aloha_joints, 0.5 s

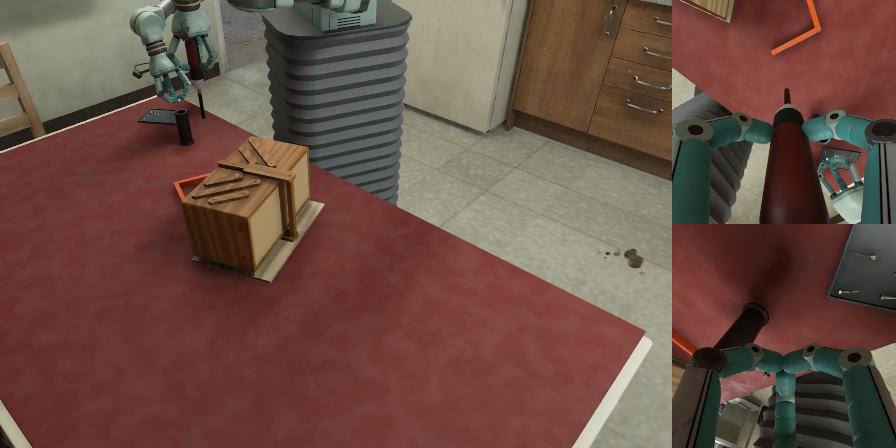R joints 71 34 -85 88 -110 87 -12, 492 -108 100, -17 35 -92, -81 -58 -7, 0, tips 0 -9 132, 7 3 131, -6 5 131. L joints 106 36 -98 113 -112 105 52, 449 148 294, 1 2 -100, 99 16 1, 27, tips 0 26 132, 17 -8 131, -17 -8 131. Torso joints 400. Base. Camera 627 1545 835, -29 -74 -61, -93 38 -1
[1.849, 0.623, -1.716, 1.968, -1.955, 1.834, 0.907, 0.19, 0.000, 0.026, 0.132, 0.017, -0.008, 0.131, -0.017, -0.008, 0.131, 1.231, 0.593, -1.484, 1.530, -1.923, 1.516, -0.217, 0.00, 0.000, -0.009, 0.132, 0.007, 0.003, 0.131, -0.006, 0.005, 0.131, 0.400, 0.000, 0.000, 0.000]

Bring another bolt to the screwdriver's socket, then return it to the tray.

[1.851, 0.623, -1.715, 1.969, -1.954, 1.836, 0.907, 0.08, 0.000, 0.009, 0.120, -0.001, 0.005, 0.115, -0.003, 0.000, 0.121, 1.068, 0.498, -1.269, 1.534, -1.698, 1.341, -0.302, 0.00, 0.000, -0.005, 0.129, 0.002, 0.000, 0.127, -0.001, 0.001, 0.128, 0.400, 0.000, 0.000, 0.000]
